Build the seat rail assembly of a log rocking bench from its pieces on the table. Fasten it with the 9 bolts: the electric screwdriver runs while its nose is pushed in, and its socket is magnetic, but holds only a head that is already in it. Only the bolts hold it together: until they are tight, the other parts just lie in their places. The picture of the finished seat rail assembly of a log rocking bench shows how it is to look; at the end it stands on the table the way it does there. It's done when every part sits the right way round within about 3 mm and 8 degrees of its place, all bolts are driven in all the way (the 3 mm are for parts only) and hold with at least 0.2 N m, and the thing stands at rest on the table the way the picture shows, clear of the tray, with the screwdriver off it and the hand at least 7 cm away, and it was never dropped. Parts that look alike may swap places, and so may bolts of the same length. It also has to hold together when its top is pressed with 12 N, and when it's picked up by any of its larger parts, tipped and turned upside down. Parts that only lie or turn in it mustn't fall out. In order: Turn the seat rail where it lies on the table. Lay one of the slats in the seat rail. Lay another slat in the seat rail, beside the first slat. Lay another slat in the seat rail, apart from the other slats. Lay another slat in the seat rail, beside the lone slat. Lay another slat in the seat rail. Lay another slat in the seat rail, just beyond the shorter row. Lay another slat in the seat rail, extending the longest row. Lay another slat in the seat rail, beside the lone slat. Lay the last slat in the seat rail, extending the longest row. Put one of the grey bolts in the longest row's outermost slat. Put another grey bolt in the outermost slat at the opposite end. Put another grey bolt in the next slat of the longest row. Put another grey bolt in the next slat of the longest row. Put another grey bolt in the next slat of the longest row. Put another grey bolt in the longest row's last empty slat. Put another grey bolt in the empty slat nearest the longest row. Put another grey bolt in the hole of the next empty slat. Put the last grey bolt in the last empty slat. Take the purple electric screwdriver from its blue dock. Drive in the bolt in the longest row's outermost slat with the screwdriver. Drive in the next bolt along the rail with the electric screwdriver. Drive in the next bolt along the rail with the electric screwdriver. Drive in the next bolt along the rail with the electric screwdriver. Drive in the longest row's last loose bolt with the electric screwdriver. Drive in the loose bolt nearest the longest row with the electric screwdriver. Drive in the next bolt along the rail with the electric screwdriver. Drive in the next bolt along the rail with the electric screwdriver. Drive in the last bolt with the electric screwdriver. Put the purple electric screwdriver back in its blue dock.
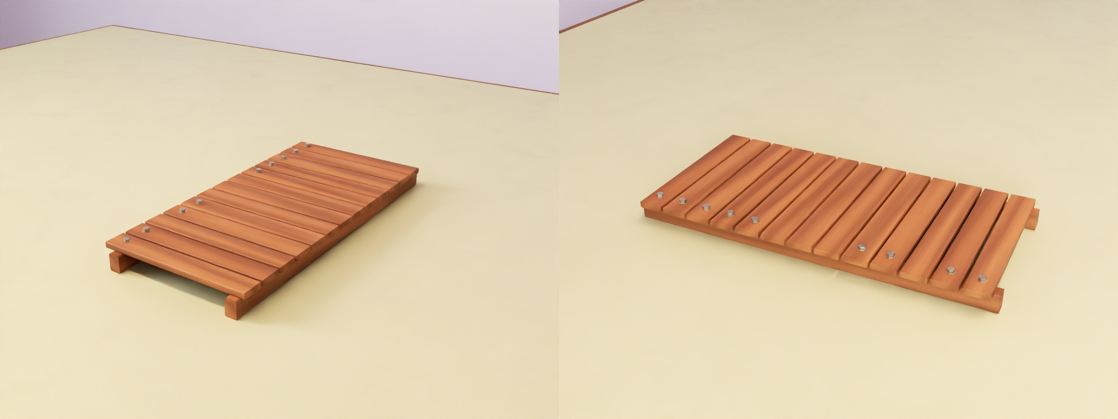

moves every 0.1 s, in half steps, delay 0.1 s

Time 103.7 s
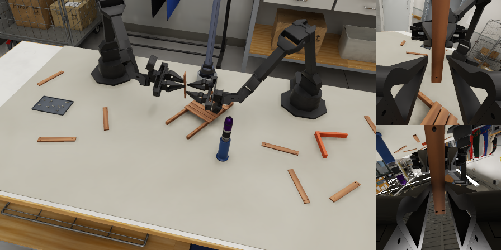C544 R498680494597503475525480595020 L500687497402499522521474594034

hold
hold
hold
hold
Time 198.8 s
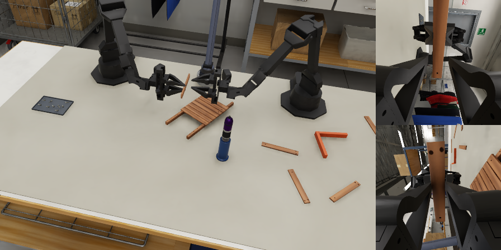C544 R498683491597501475497600495020 L505682500402500522500400499033

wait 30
L492484501
L490484501
L484484502500500504500
L478484502
L474484503
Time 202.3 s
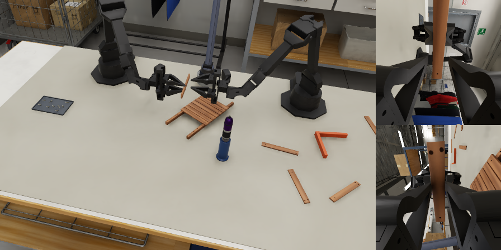C544 R498683491597501475497600494020 L504682500402500522500400499033

L472484505501498506500
L476484504
L480484502499498506466
L486482499498500504500
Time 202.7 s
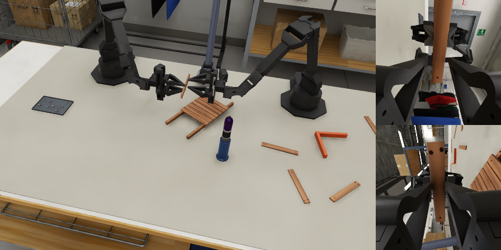C544 R498683491597501475497600494020 L501682501402500522500400498033

hold
R504486498498500498500
hold
hold
hold
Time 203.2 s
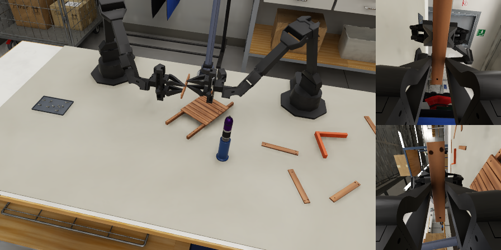C544 R498683491597501474497600495020 L500682501402500521500400498019

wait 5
R506486499
hold
hold
hold
R504486500
R500480502494498497500
R496474504494498497516
hold
R496474504
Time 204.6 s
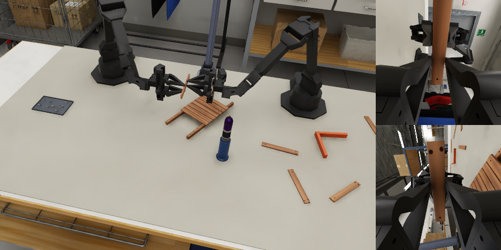C544 R498683491597502475497600495033 L500682501402500522500400498019

hold
R494472503
R484472502 L502474498497500506500
R468472503496502498500 L508466497495502507500
R445472510500504502500 L512464495489508507500
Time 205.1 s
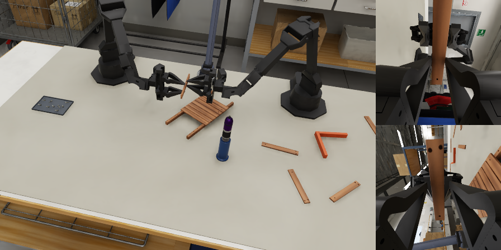C544 R497683492597502475497600495036 L500682501402500522500400498019

R423474518503506508500 L513462493483514506500
R402478528505508514500 L511474491476520500500
R389482538506508519500 L507486489470526497500
R382484546508510523500 L505490487465530496500
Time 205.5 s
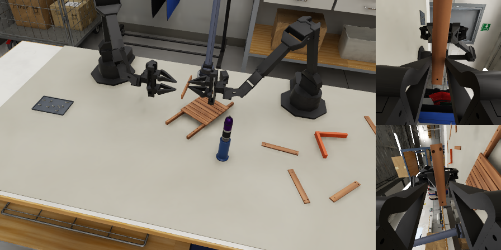C544 R485682495596509473491600500036 L502683500404504529497400506019

R383484554509510525500 L505496485463532494500
R383488556509510525500 L505502485461532492500
R383492556509510527500 L505504485461534492500
R381496553509510529500 L505504485461534492500
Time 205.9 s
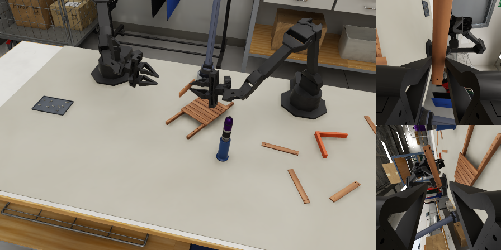C544 R466681503592524469478597509036 L504685498411517543494403525019

R381496551509510529500 L504504483461534492500
R382498548509508531500 L504504481461532492500
R380502549509508533500 L502502482461532492500
R379508553512510535500 L502502482461534492500
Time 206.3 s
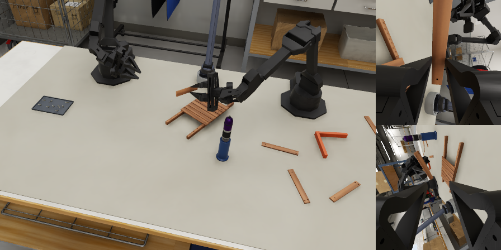C544 R449681510586538466466592517036 L505688497421530553494410542019

R377510553512510535500 L502504484461534492500
R379510553512510535500 L502504484461534492500
R378506549514510535500 L503504486461534492500
R376510549516510535500 L503504486461534492500
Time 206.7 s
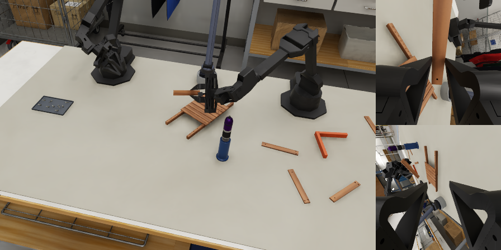C544 R427684519574558465449582528036 L506691494436549559499422563019

R372514549517510532500 L503504488461534492500
R373518551517510532500 L503504488463534490500
R375520553519512530500 L503504488463532490500
R379522555519512530500 L501504488463534492500
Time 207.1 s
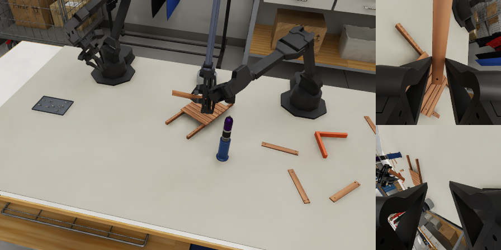C544 R407687527560573467438568539036 L507695492451565558507436577019

R379524555517512530500 L499504488461534492500
R379526553517512532500 L499504488461534492500
R375528551517512532500 L499502488461534492500
R375530553517512532500 L501502488463534492500
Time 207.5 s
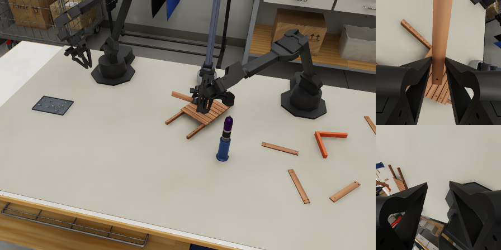C544 R388692536545585472431553550036 L508698490466579551518452586019

R373530555517512532500 L501502486463534492500
R373532557517512532500 L501504486463532492500
R373534557519512532500 L501504486463532492500
R375534557519512530500 L501504488463532492500
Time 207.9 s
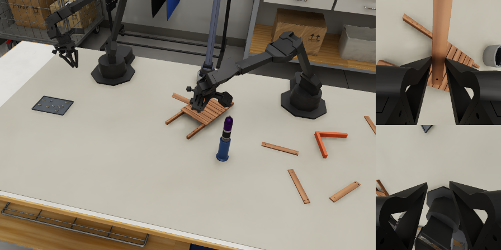C544 R369698545529593479428536559036 L509701488480589540531467589019

R375532555517512530500 L501504490463534492500
R377532555517512532500 L499504488463534492500
R377532553517512532500 L499504488463534492500
R385536550517510530500 L497506486461532492500
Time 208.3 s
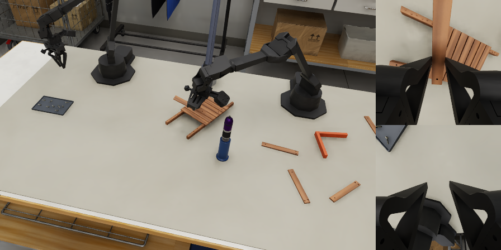C544 R350704554513598487428518567036 L510705487492597524546482587019

R394538543515510527500 L496506484461532494500
R415540535512508523500 L497512486465530494500
R438540527508506517500 L497518488471526493500
R461534516505502512500 L497522492477520494500
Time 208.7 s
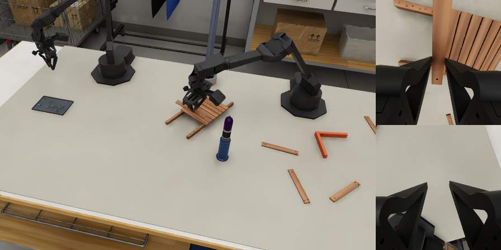C544 R337711560501600494430505571036 L511708485500600508559494581019

R479526508 L497524494483514496500
R492516505 L498522496
L498518498494504501500
R498502502
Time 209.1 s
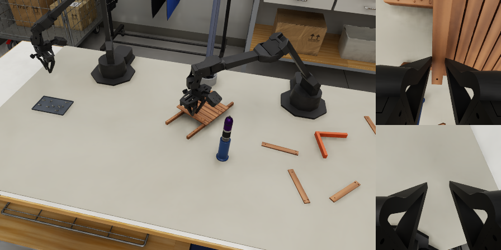C544 R333716562497600497430500572036 L511713484505600497566499575019

L498500500
hold
hold
hold
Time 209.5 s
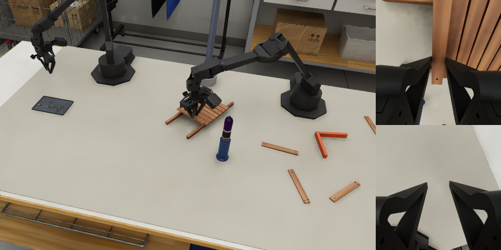C544 R333716562497600497430500572036 L511715484505600497566499575019

hold
L496490500
hold
hold
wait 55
